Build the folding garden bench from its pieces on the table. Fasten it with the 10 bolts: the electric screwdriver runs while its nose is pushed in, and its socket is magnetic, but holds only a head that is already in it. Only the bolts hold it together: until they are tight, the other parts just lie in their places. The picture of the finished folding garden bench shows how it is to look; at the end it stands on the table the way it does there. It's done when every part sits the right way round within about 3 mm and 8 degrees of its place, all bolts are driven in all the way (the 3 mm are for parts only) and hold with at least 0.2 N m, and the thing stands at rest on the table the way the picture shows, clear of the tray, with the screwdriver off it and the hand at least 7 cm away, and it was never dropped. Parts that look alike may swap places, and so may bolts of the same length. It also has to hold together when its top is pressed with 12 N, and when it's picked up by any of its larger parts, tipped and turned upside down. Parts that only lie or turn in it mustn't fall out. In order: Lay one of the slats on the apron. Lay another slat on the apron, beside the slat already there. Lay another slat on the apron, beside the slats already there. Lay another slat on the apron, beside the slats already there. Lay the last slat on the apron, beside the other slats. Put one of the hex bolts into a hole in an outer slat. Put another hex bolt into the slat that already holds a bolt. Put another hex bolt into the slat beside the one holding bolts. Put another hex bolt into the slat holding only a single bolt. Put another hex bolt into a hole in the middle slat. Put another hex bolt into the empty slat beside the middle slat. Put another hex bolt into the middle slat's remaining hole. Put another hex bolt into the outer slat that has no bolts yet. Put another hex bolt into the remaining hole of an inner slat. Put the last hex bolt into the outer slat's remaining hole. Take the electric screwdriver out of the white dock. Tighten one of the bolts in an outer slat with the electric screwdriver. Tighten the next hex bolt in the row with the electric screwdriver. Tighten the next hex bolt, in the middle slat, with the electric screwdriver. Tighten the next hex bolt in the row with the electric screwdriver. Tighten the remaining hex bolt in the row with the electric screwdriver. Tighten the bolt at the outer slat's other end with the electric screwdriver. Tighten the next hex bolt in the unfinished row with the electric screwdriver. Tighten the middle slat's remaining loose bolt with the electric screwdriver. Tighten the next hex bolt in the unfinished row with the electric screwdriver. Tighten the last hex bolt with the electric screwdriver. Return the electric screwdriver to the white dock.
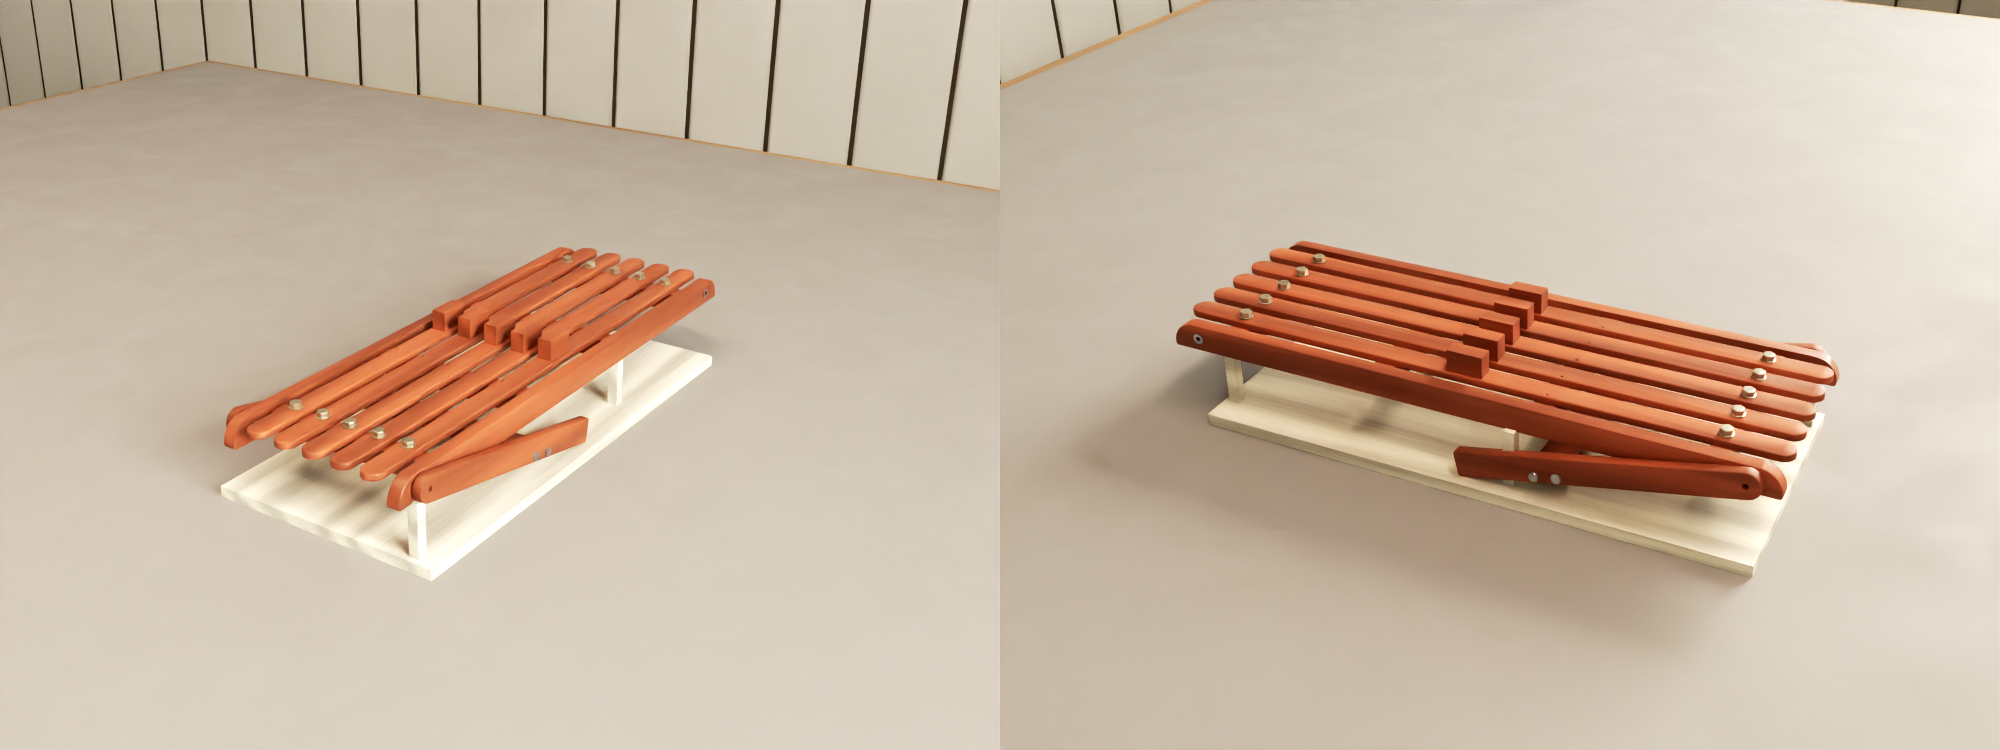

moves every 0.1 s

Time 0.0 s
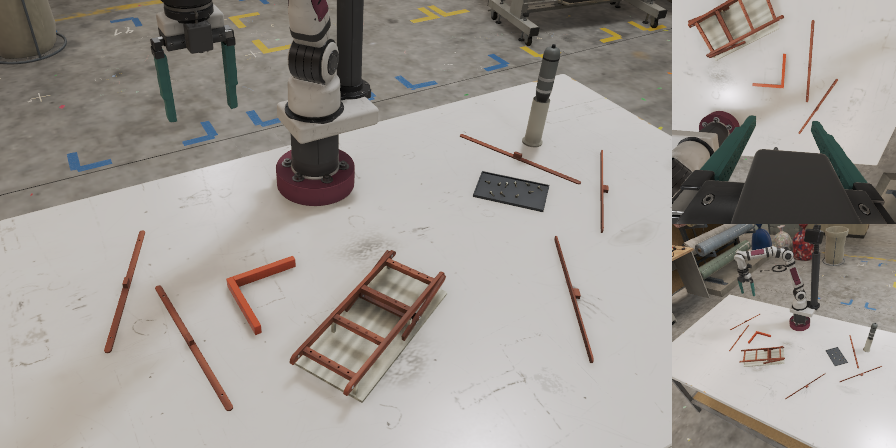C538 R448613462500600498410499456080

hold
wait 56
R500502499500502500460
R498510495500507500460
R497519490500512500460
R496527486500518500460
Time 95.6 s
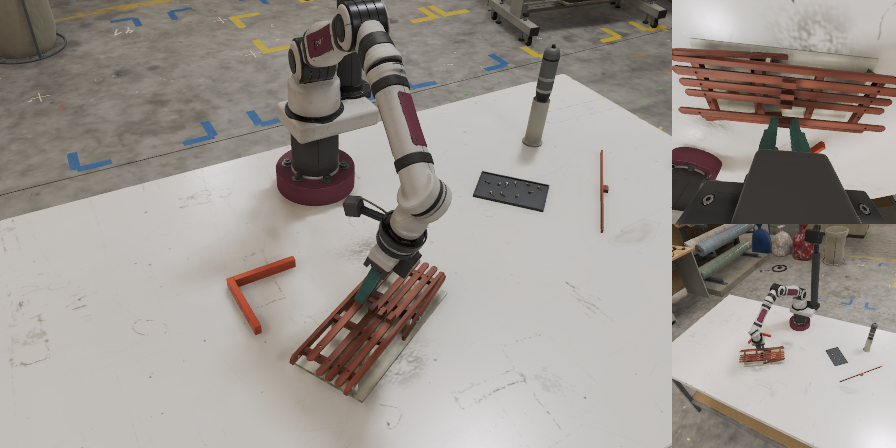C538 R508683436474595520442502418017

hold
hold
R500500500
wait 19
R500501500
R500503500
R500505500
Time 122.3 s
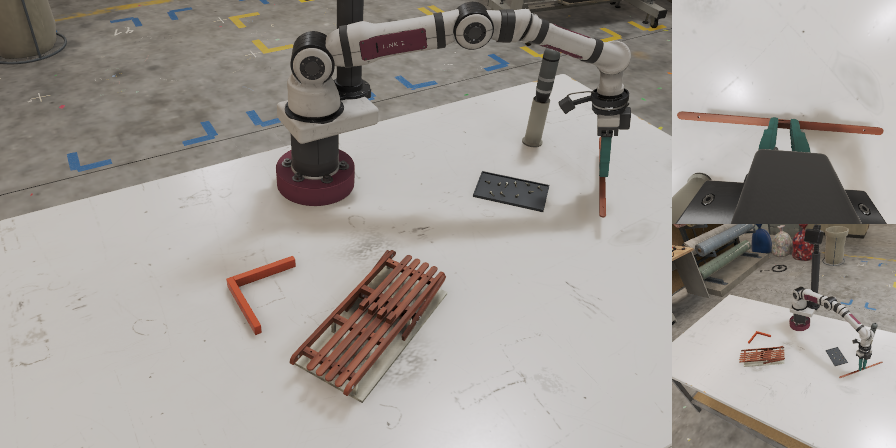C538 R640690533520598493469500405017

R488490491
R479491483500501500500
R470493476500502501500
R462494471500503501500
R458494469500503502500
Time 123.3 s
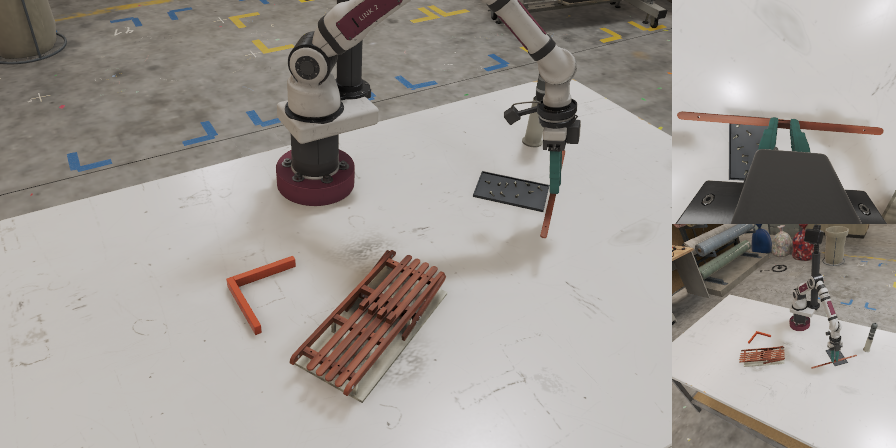C538 R604683508520598493462501408017

R457494469500503501500
R458495469499503502500
R459496469499503502500
R460497468500503502500
R460498468500503502500
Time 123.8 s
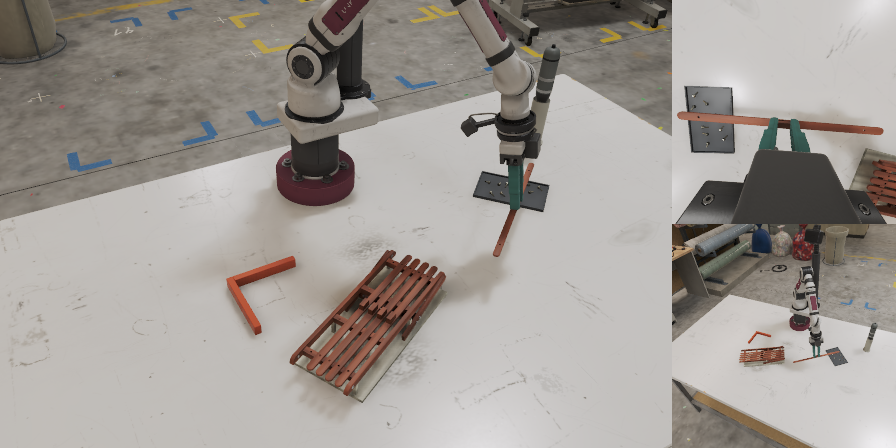C538 R583680493519598492457501410017

R458499469499503501500
R457499469499503501500
R457499468499503502500
R457499468499503502500
R458499469499503501500
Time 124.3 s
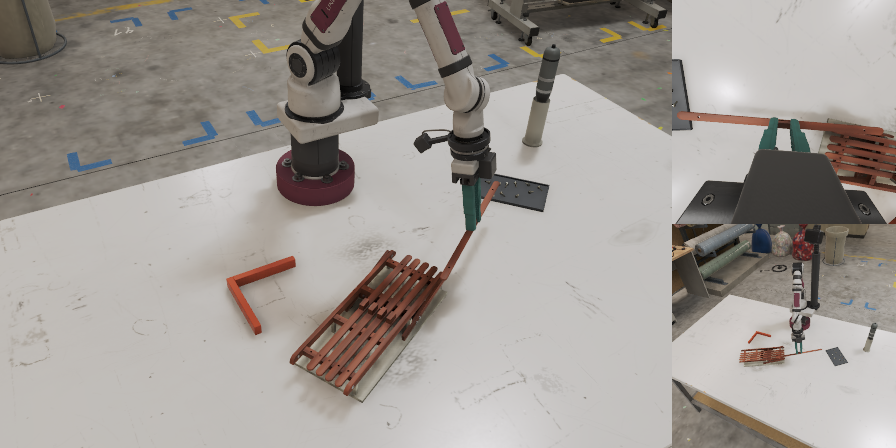C538 R557679475518598491452500412017

R459499470499503501500
R458500469500503502500
R457500468500503502500
R457500467499503501500
R458501467499503501500
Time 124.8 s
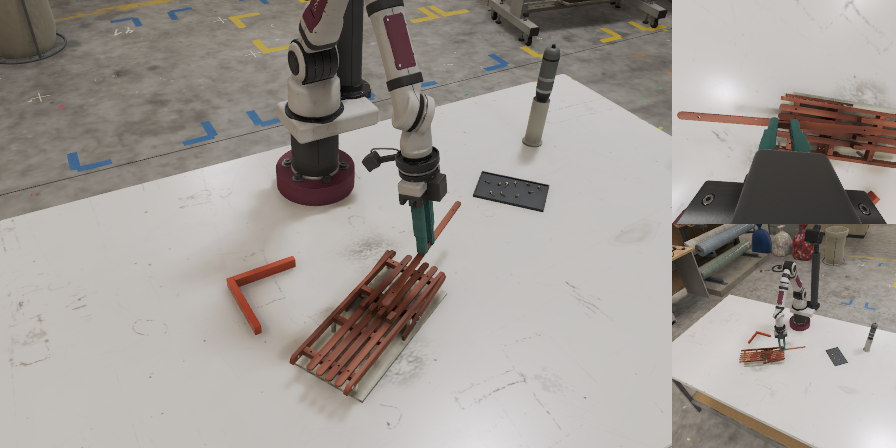C538 R534679459518598490448501415017

R459502467499503502500
R459502467499503502500
R461502469499503502500
R466503473499503501500
R471503477500502501500
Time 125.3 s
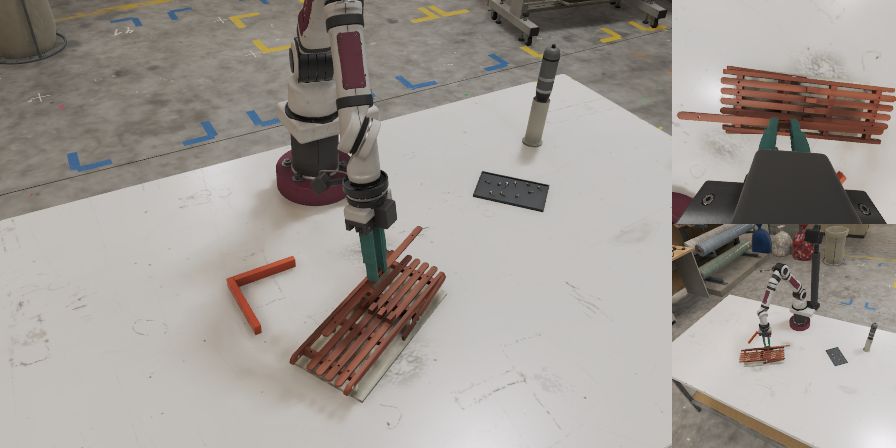C538 R512680444516598489443500418017

R477504481500502501500
R486508488
R493509495
R497506498
hold
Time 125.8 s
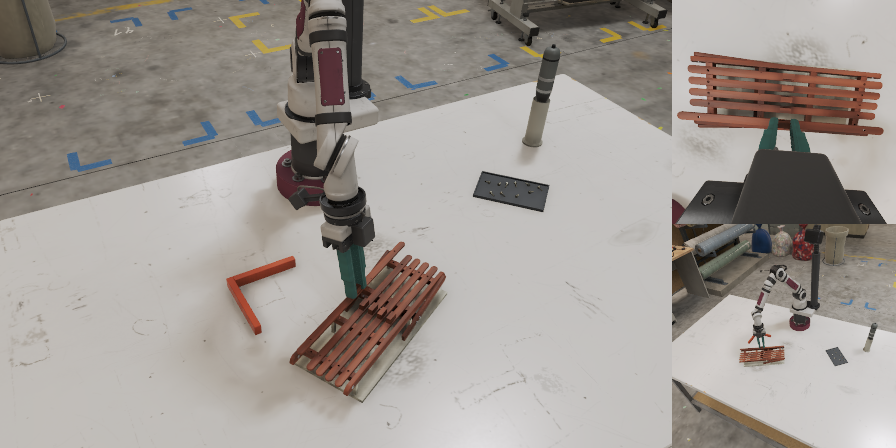C538 R505684439515598488442500419017

hold
hold
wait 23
R501502500
R501505500
R501507500
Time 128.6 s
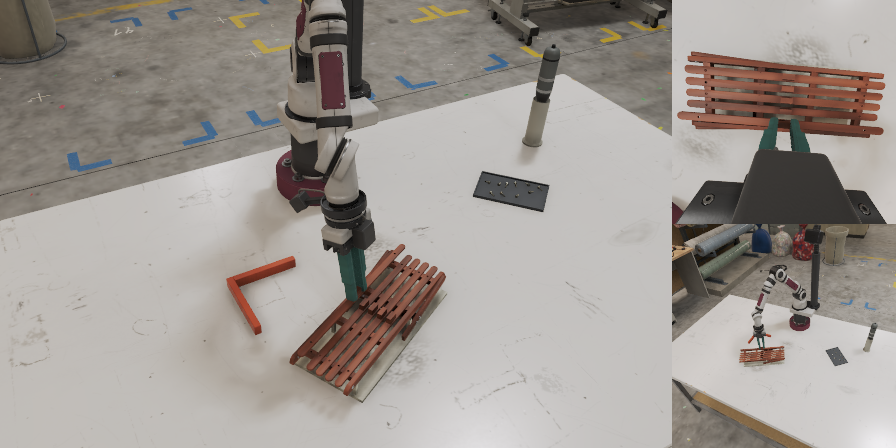C538 R505685439515598489442500419017

R500507500
R500507500
R500507500
R500506499
R499504499499500499500
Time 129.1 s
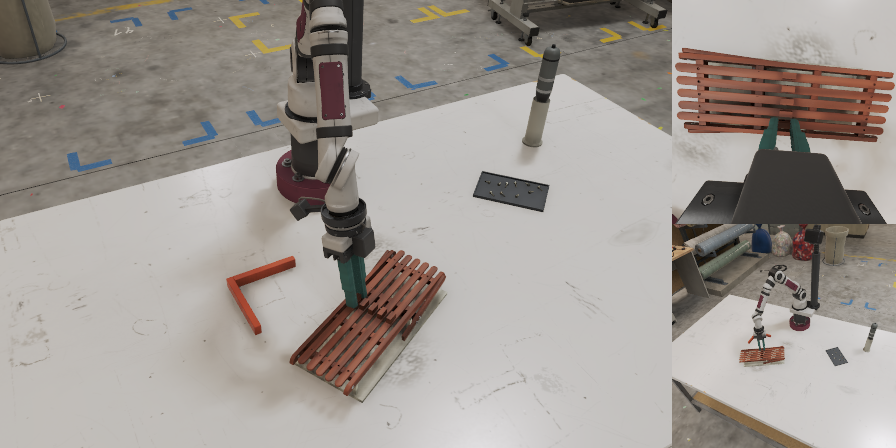C538 R505688439515598489442500419017

R499503500
hold
hold
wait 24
R500500501
R501499501
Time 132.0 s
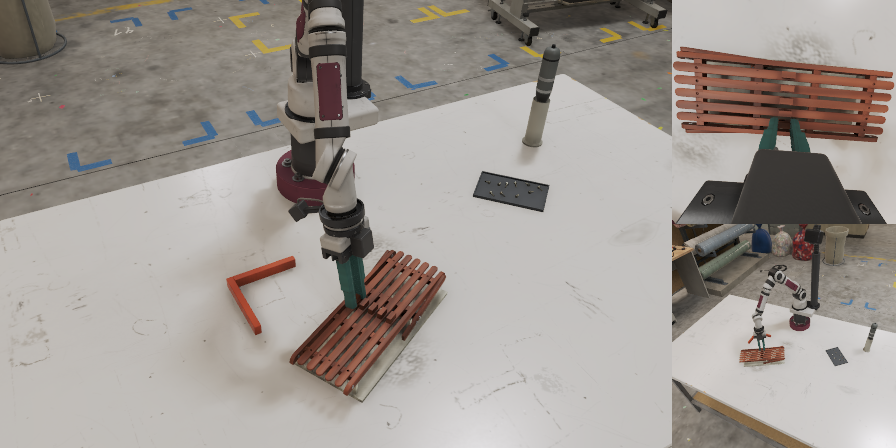C538 R505689439516598488442499419017

hold
R501500500
R500501500
R500502500
hold
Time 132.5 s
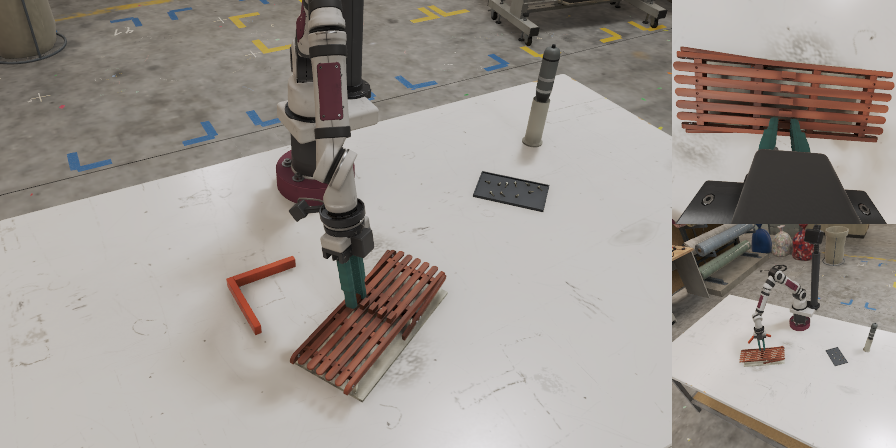C538 R505689439516598488442499419017

hold
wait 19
R500501500501500501515
R500501500501500501511
R500500500500500500500
hold
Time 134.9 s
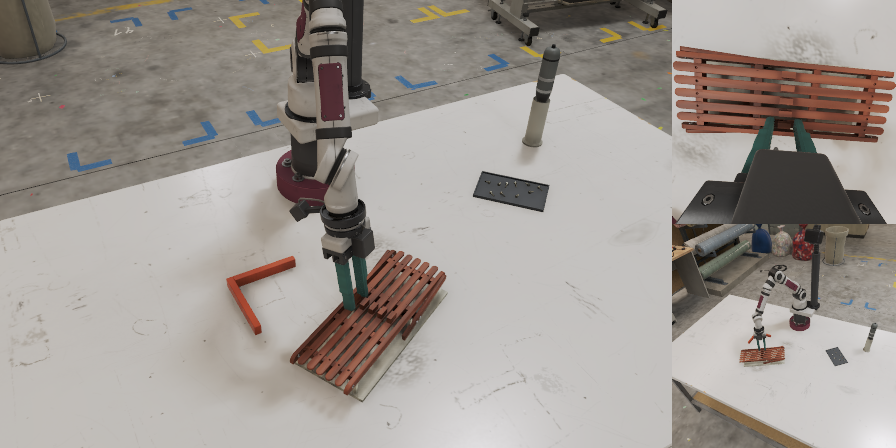C538 R505689439516598488442500419028

hold
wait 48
R501496501
R503486503500501500500
R509480509500504500500
R520485521501509500500
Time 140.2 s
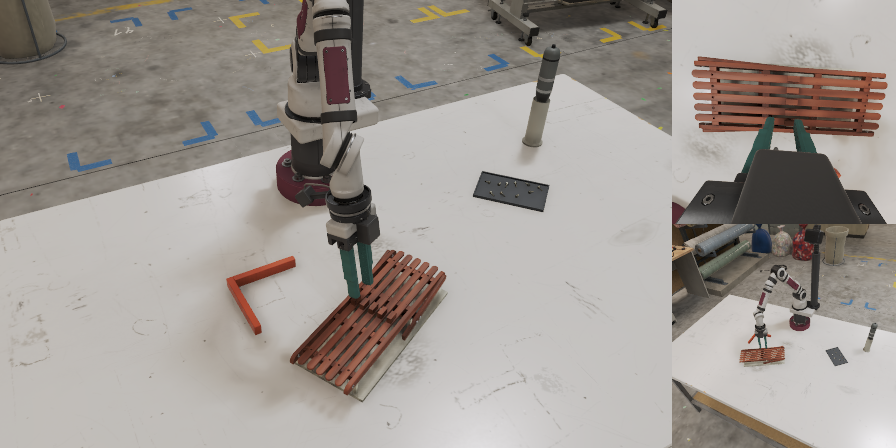C538 R508683442515598487438499422028

R529491531502513501500
R533494535503515501500
R535496537503515500483
R536497536503515500500
R535496535503515500500
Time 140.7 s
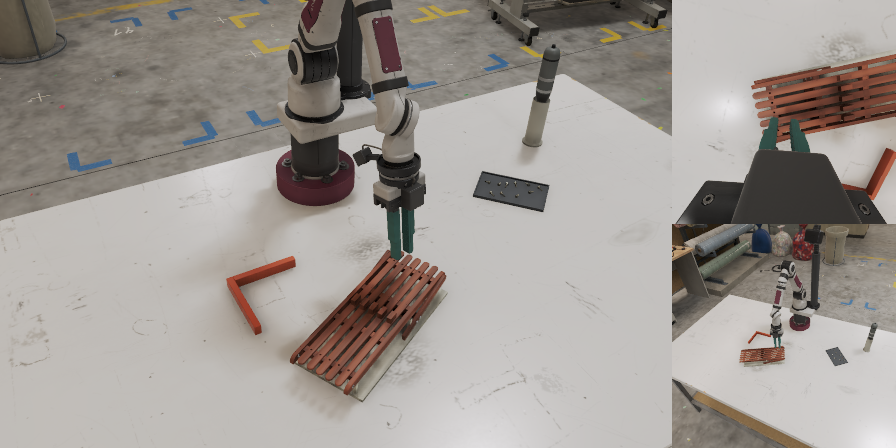C538 R527680461510599487419500441011

R534496536503515500500
R534497537503515499500
R535498538504515499500
R536499539504516499500
R536500539503516500500
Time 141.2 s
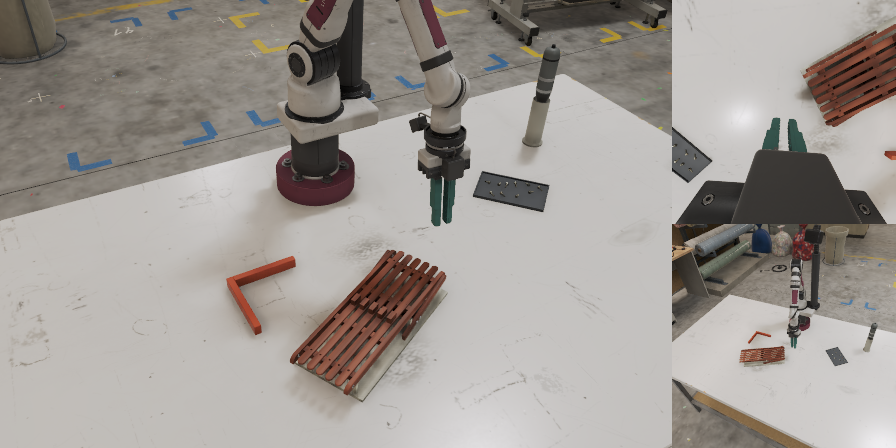C538 R546679481506599488405502467011

R536500538503516500500
R535499539504516499500
R535499539504516499500
R535500539504516500500
R536501539504516500500
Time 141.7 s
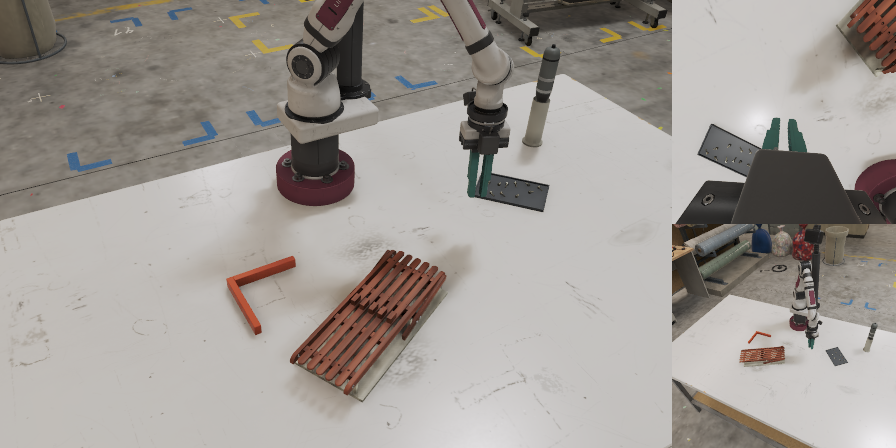C538 R565678502502600492400502497011

R537502539503516499500
R536503538503515499500
R533504536504515499500
R530505533504514499500
R526505528503511500500
